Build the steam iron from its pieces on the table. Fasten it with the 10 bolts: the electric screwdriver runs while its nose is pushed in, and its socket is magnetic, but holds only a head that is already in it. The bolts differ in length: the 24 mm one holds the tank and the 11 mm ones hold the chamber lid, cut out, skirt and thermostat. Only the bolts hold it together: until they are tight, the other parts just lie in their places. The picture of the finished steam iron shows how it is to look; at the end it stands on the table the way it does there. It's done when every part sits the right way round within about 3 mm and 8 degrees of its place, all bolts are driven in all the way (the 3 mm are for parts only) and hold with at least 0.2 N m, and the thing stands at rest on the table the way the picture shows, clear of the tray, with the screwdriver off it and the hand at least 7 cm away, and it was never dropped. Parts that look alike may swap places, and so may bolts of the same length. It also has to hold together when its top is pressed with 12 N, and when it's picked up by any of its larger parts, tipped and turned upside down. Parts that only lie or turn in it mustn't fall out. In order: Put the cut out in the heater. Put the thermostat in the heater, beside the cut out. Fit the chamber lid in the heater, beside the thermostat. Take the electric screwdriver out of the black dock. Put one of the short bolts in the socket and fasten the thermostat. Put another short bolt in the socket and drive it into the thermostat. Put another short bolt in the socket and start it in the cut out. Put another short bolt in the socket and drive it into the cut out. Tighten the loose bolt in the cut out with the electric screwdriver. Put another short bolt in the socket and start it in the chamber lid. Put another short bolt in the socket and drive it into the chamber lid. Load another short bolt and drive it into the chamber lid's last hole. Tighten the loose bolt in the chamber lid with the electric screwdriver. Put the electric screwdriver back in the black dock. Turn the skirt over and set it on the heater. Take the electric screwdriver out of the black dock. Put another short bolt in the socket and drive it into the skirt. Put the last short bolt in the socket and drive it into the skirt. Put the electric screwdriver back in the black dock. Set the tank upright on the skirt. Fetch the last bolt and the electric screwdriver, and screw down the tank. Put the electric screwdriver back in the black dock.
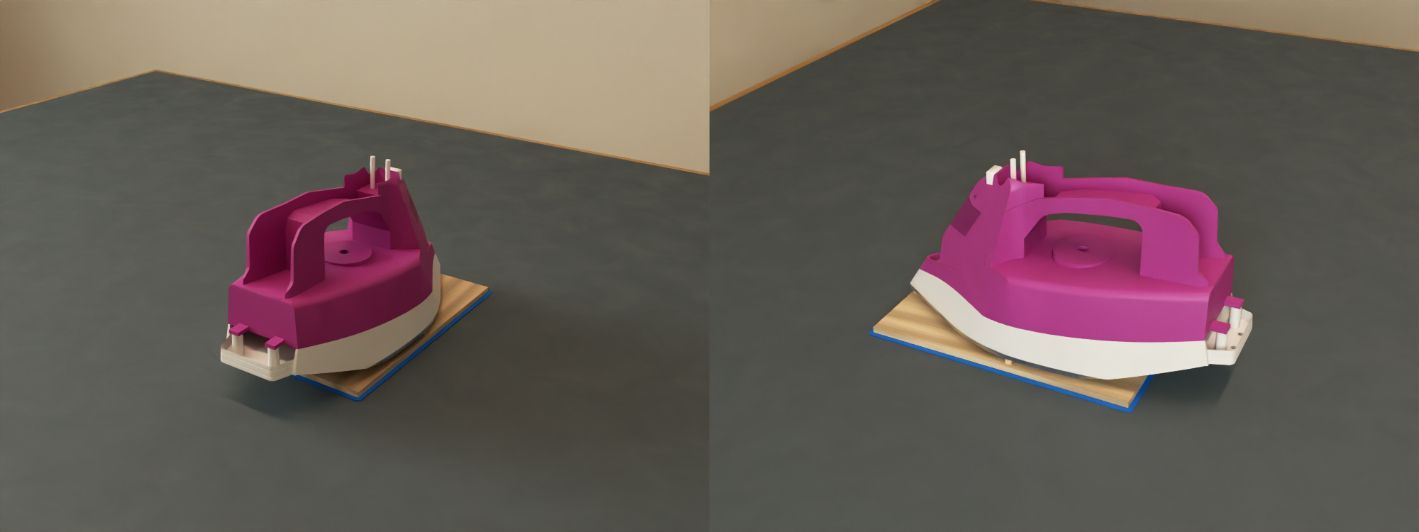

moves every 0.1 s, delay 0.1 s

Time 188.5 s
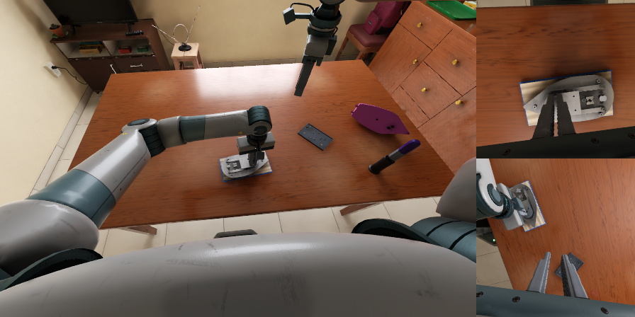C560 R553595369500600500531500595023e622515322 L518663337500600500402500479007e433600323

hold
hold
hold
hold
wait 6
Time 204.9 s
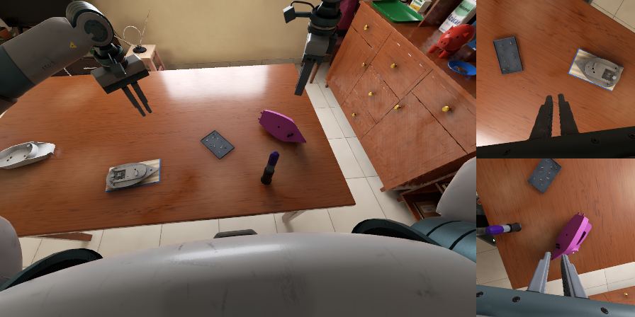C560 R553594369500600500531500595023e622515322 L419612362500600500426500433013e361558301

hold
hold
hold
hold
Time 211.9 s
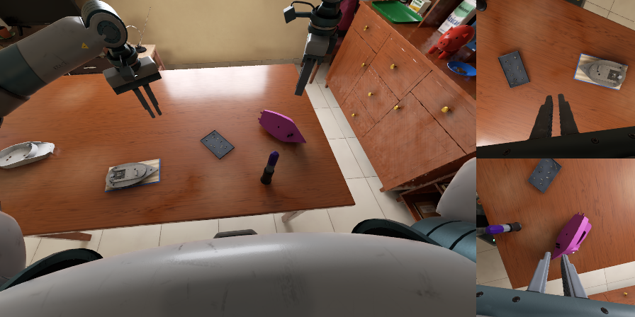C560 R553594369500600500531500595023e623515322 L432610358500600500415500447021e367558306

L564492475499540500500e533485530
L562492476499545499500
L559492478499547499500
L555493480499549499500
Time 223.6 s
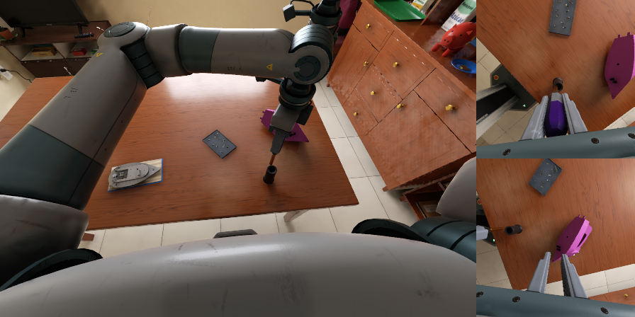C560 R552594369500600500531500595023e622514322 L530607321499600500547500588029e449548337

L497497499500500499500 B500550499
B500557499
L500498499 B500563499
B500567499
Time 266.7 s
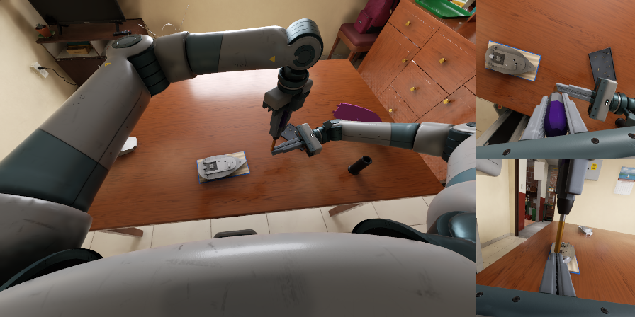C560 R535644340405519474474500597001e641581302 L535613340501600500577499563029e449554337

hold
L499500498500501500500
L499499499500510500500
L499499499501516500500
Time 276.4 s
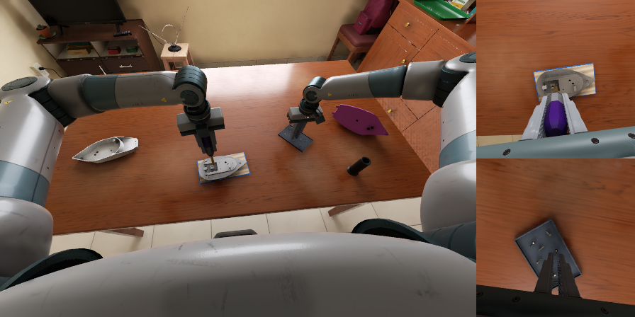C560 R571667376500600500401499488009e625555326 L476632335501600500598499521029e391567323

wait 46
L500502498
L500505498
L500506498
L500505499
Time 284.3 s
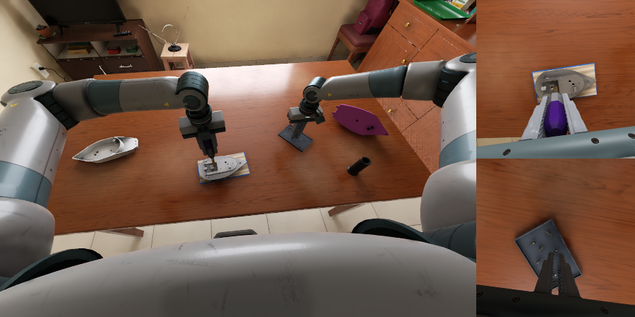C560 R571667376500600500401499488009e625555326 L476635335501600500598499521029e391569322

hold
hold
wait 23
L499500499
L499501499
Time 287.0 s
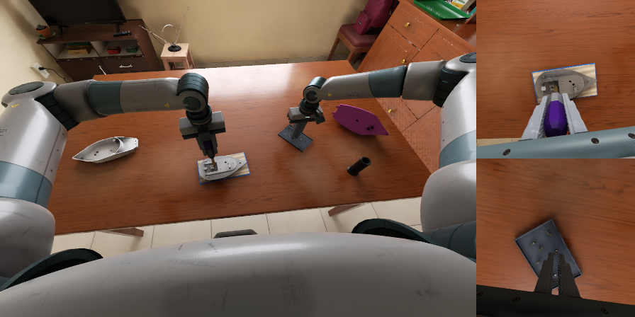C560 R571667376499600500401499488009e625555326 L476636335501600500598499521029e391569322

L499502498
hold
L500501498
L500501499
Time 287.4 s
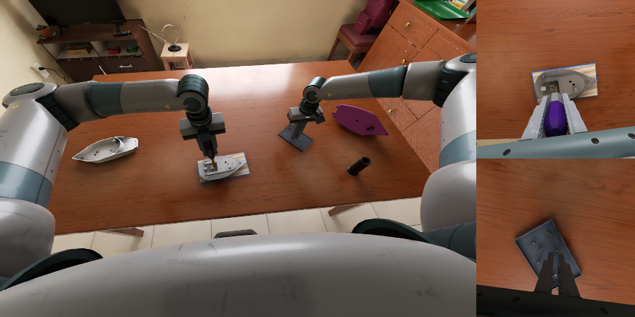C560 R571667376499600500401499488009e625555326 L476637335502600500598498521029e391570322

hold
hold
hold
hold
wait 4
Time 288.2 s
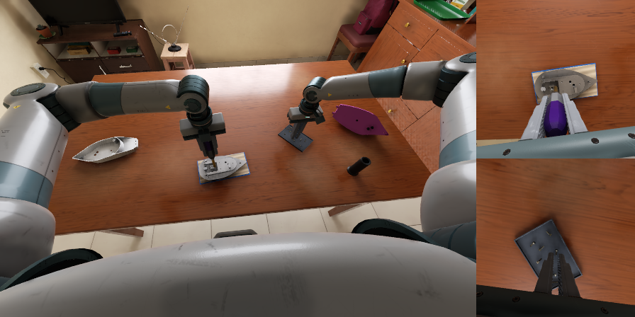C560 R571667376499600500401499488009e625555326 L476637335501600501598499521029e391570322

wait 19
L499502499
L499504499
L499505499
hold
L499503499
L499503499
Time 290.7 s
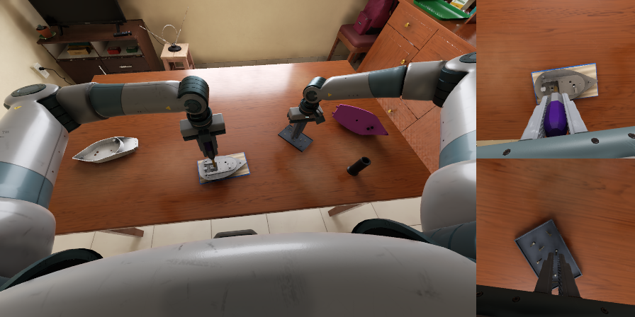C560 R571667376499600500401499488009e625555326 L476638335501600501598498521029e391571322

hold
hold
L499503499
hold
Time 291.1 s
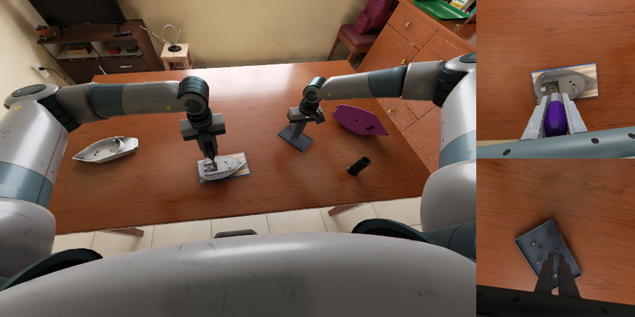C560 R571667376499600500401499488009e625555326 L476638335501600501598498521029e391571322

hold
hold
hold
hold
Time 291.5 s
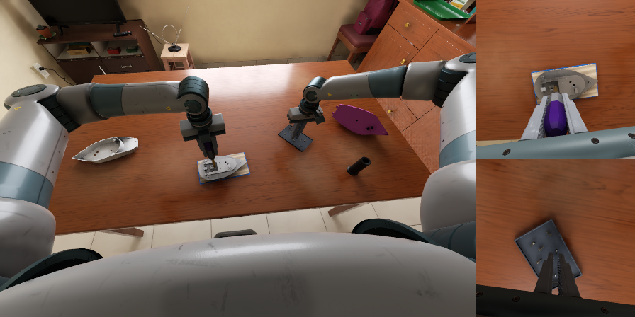C560 R571667376499600500401499488009e625555326 L476638335502600500598498521029e391571322

L499503499
hold
hold
hold
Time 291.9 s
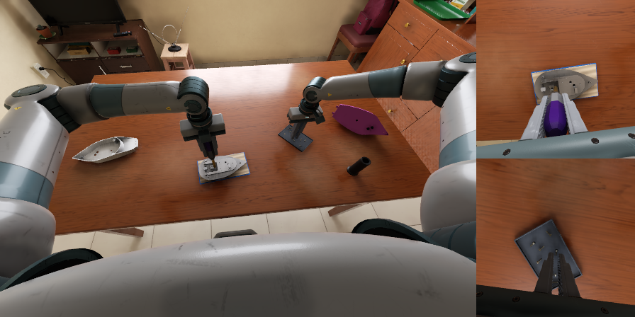C560 R571667376499600500401499488009e625555326 L476638335502600500598498521029e391571322

L499503499
hold
hold
hold
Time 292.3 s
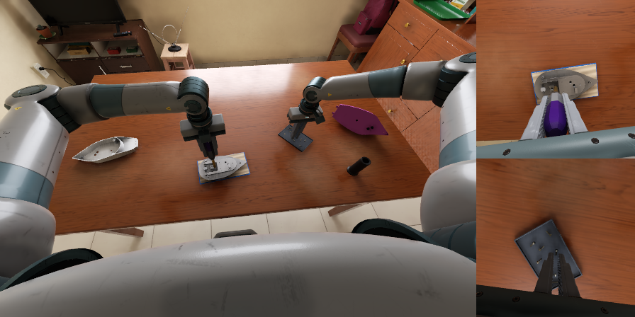C560 R571667376499600500401499488009e625555326 L476638335502600500598498521029e391571322

hold
L499503499
hold
hold
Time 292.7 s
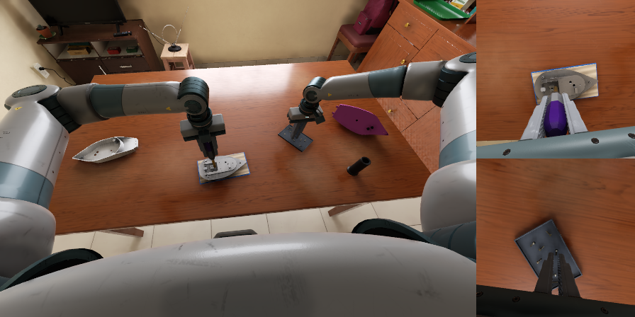C560 R571667376499600500401499488009e625555326 L476638335502600500598498521029e391571322

L499503499
hold
L499503499
hold
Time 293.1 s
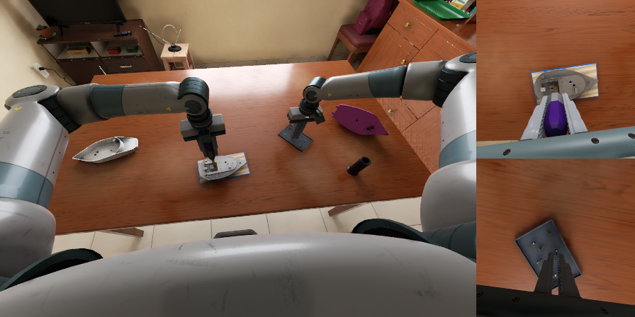C560 R571667376499600500401499488009e625555326 L476638335502600500598498521029e391571322

hold
hold
hold
L499503499
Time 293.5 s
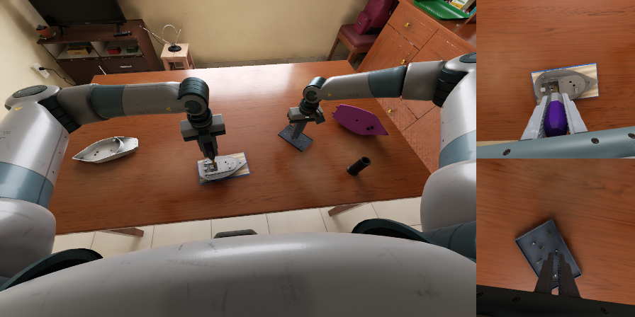C560 R571667376499600500401499488009e625555326 L476639335502600500598498521029e391571322

hold
hold
hold
hold
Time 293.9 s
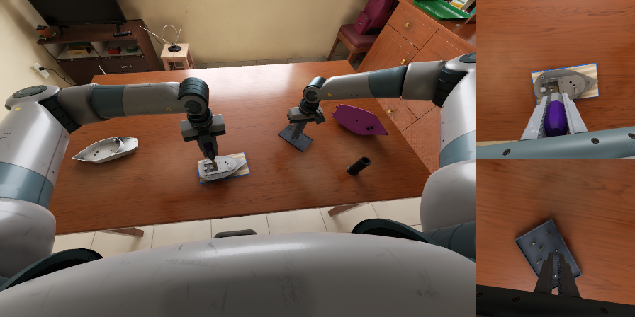C560 R571667376499600500401499488009e625555326 L476639335502600500598498521029e391571322

hold
hold
hold
hold
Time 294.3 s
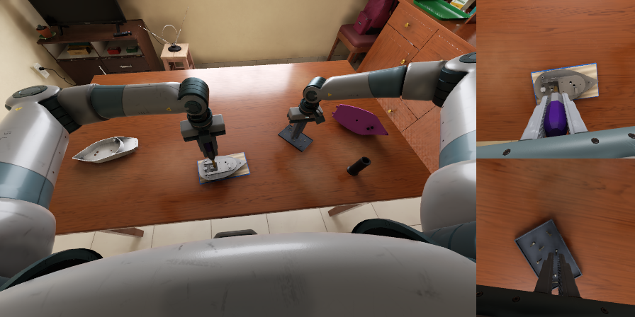C560 R571667376499600500401499488009e625555326 L476639335502600500598498522029e391571322

hold
hold
hold
hold
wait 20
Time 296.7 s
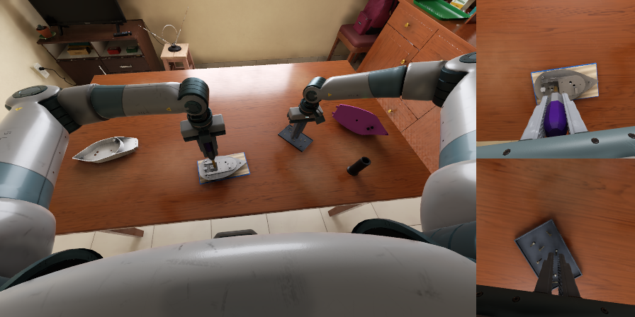C560 R571667376499600500401499488009e625555326 L476639335502600500598498521029e391571322

hold
hold
hold
hold
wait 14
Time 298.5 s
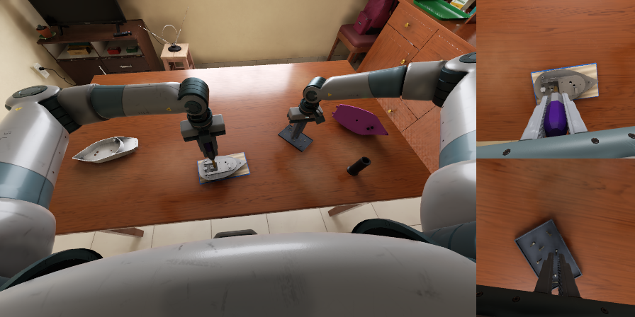C560 R571667376499600500401499488009e625555326 L476639335502600500598498521029e391571322

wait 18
R499500499500498500500
R499503499500496499500
R498506499500495499500
R499508499
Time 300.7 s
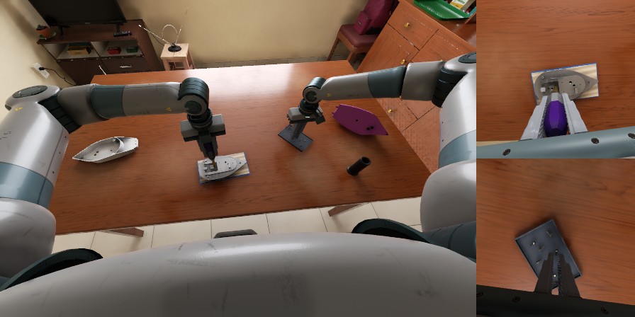C560 R571668376500600500401500485009e625556326 L476639335502600500598498521029e391571322

R499507500500498500500
R499505500
hold
R499501499
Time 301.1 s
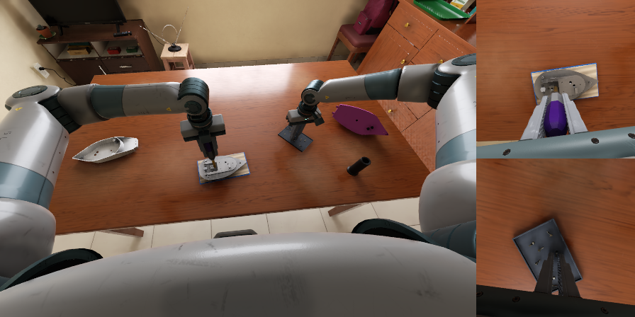C560 R571670376500600499401500483009e623557327 L476639335502600500598498521029e391571322

hold
hold
R499499499
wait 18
R500499499500500500497
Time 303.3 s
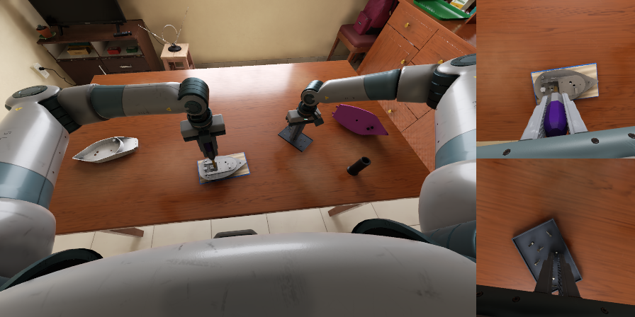C560 R571670376500600499401500483009e623557327 L476639335502600500598498521029e391571322

hold
R499499499500500500497
hold
hold
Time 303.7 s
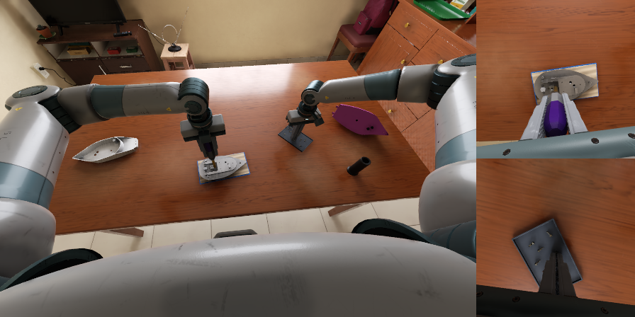C560 R571670376500600499401500483001e624557327 L476639335502600500598498521029e391571322

hold
hold
R500499499500500500506
hold
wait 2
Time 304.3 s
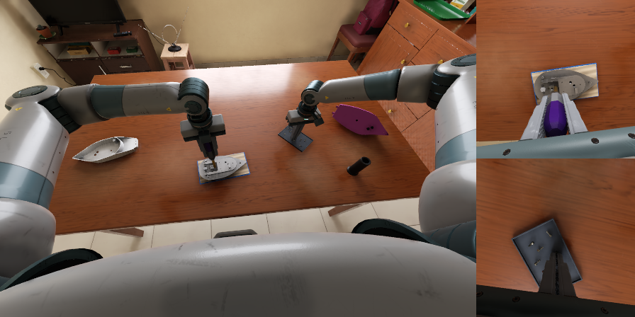C560 R571670376500600499401500483002e624558327 L476639335502600500598498521029e391571322

hold
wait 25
R499498500500500500490 L499501499
R499491499 L499494499
R498481498500501500500 L499484499
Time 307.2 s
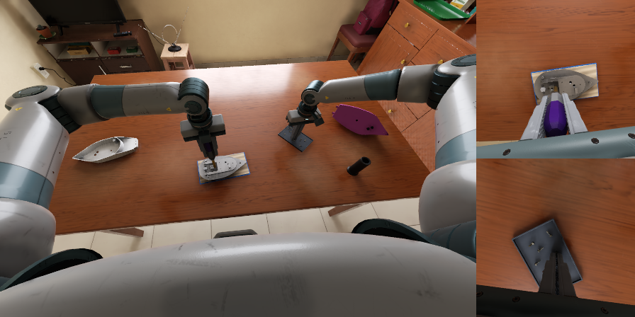C560 R571670376500600499401500483002e624558327 L476639335502600500598498521029e391571322

R495469492498506505500e511485493 L505470499500502500500
R489462485496513511500 L513457500500505500500
R482465474491522519500 L528452501500509500500
R475474466487529525500 L541454503500513500500
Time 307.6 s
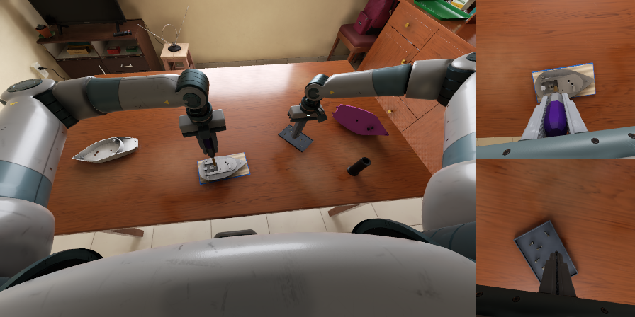C560 R570663374495600498401495489001e628554324 L478632335502600500598498520029e393567323

R472484464483533528500 L551460504500517500500
R472490466480534529500 L557464505500521500500
R473493469476533529500 L559469505501524500500
R474494471474531528500 L561472505501526499500
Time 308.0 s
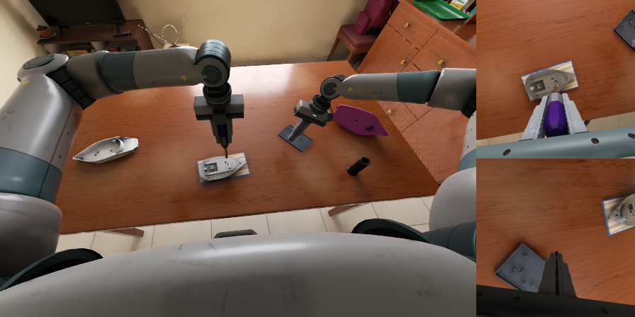C560 R561656364465593489409468526001e637557315 L492618336501600500600499502029e407558331

R475494473471529527500 L563477505501525499500
R475494474469527526500 L564482504501522499500
R475494474466525525500e503533488 L562491504501518499500
R473494473464523525500 L557500504501514499500
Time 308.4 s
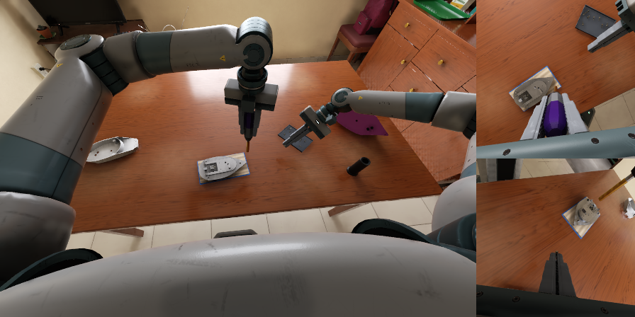C560 R552654354433571480437459566001e642566307 L513610338501600500596499473029e428553336

R470495471462519524500 L541510503500509499500
R466496470462516523500 L523516502501505499500
R463498472466512520500 L508518500
R463500476472508516500 L501517499501501499500
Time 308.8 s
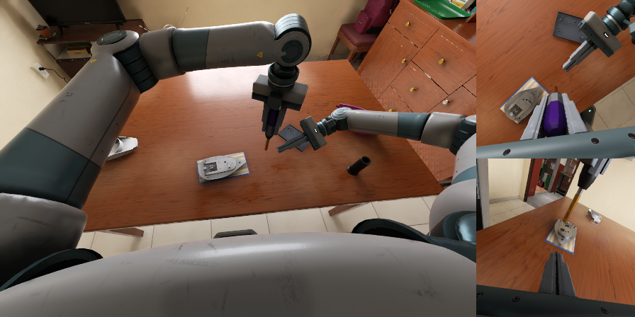C560 R542652345412539475465480591001e641577304 L529611340502600499592498461029e443552337

R469501482482505510500e486525504 L499512498
R476501489490502505500 L499508499
R484501493
R490501496
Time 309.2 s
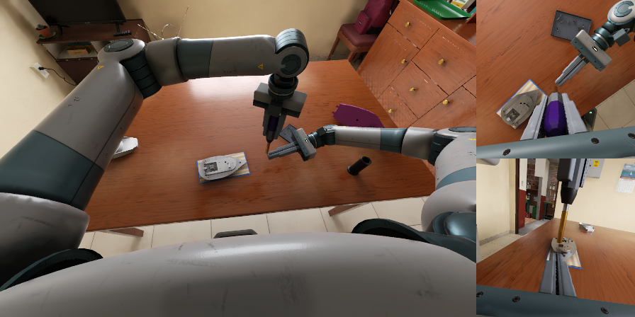C560 R532652339405519474474500596001e638586304 L530616340502600500591498460029e444556337

R494500497
R497500498
hold
hold
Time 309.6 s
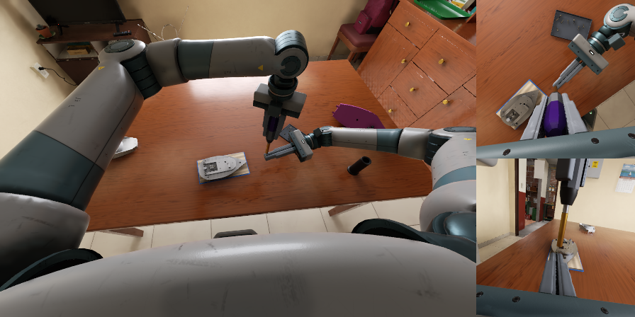C560 R529652338405519474473501596001e637587304 L530617340502600500592498460029e444556337

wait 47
L499500497500500501500
L499503496500500502500
L499506495
L499506496500500502500
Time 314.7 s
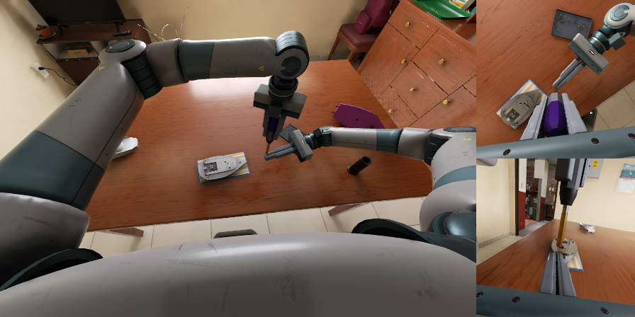C560 R529652338405519474473501596001e637587304 L530617339501600500592499460029e444556337

L499505497
R499498499 L498503498
hold
hold
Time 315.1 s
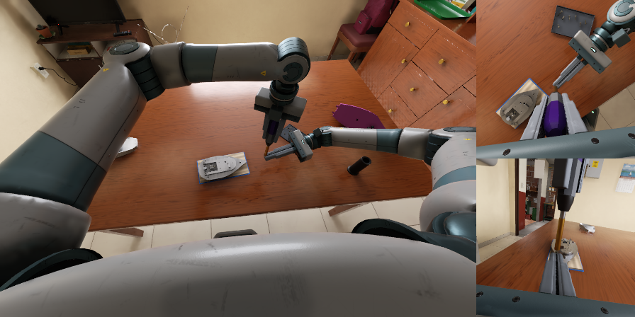C560 R529652338405519474473501596001e637587304 L530620339500600500592500460029e445557337

hold
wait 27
L500500499
L500501499500498500500
L499501498500491500500
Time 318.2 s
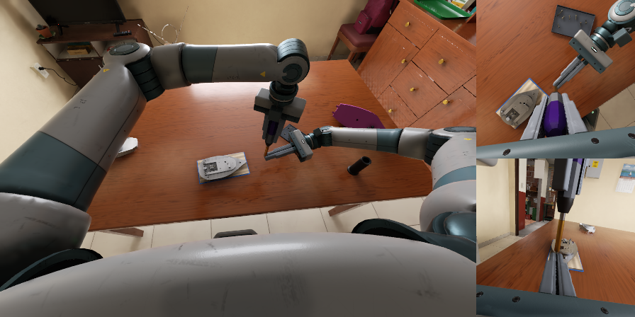C560 R529652338405519474473501596001e637587305 L530620339500600500592500460029e445557337

L499500498500484500500
L499499498500477500500
L499499499500473500500
L499499499500470500500
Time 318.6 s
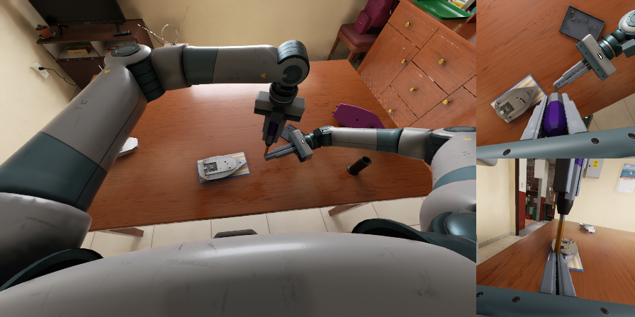C560 R529652338405519474473501596001e637587305 L530621339499600500597501478029e445558337

L499498499500469500500
L499498498500469500500
L499498498500469500500
L499498498500469499500
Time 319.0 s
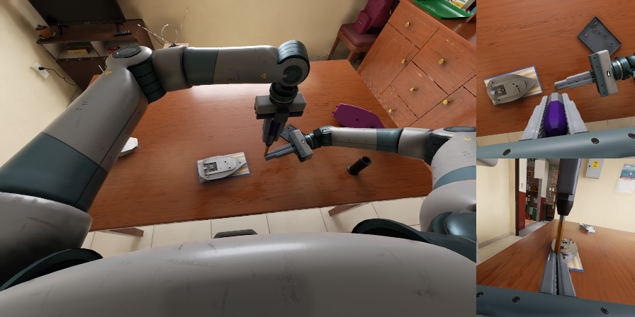C560 R529652338405519474473501596001e637587304 L530621339499600500599501513029e446559336

L499498498500469499500
L499498499500469499500
L499498499500469500500
L499498499500469500500
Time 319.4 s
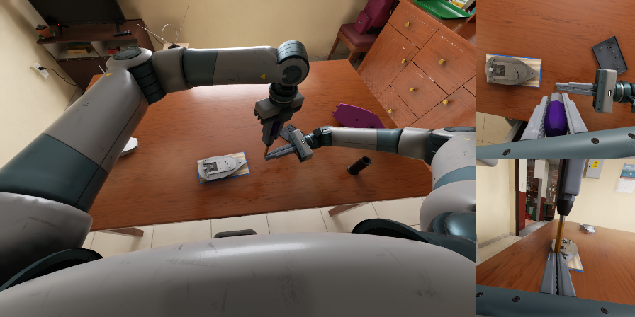C560 R529652338405519474473501596001e637587305 L530621339499600500588501548029e446559336

L499499498500471500500
L499499498500478499500
L499500498
L499499498499499499500
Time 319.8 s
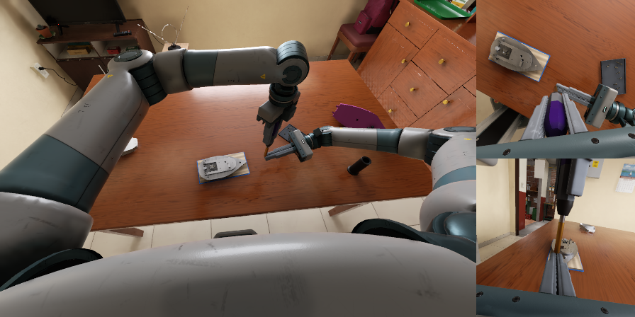C560 R529652338405519474473501596001e637587305 L529621339499600500569501572029e446560336

L499499499499509500500
L500499499499515500500
L500499499500517500500
L500499498500512499500
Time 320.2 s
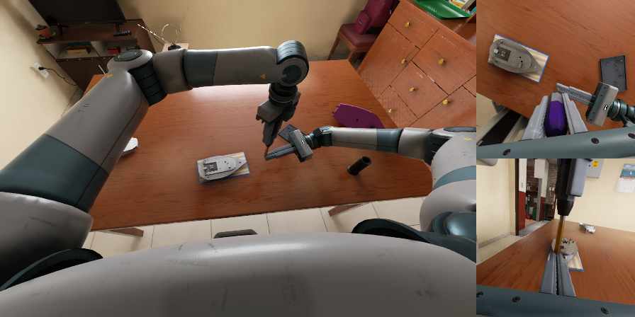C560 R529652338405519474473501596001e637587304 L530621339499600499575501566029e445560336

hold
hold
hold
hold
hold
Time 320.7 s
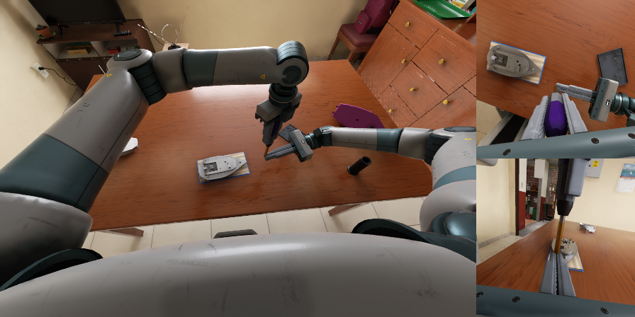C560 R530652338405519474473501596001e637587304 L530621339499600500580501560029e445560336

hold
hold
hold
hold
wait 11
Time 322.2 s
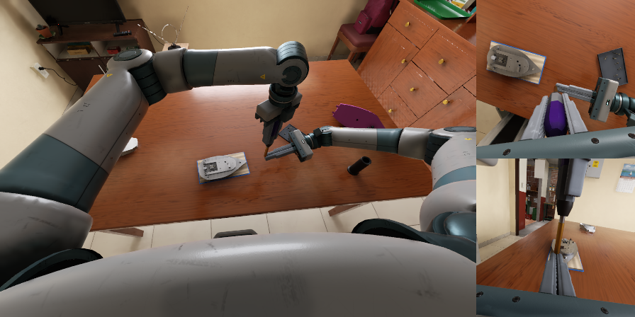C560 R530652338405519474473501596001e637587305 L530621339499600500580501560029e445560336

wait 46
R499499499500501500514
R499499499500501500509
hold
hold
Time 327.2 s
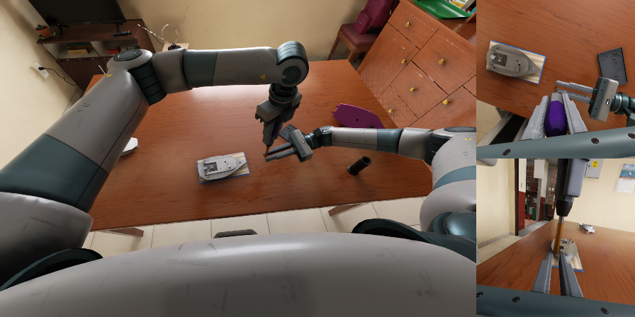C560 R529652338405519474474501596009e637587304 L530621339500600500580501560029e445560336

R501500499 L498496499
R508501502500500499500 L498488499
R517503505497501496500 L494478499500501500500
R528505513489503488500 L480470497500503500500
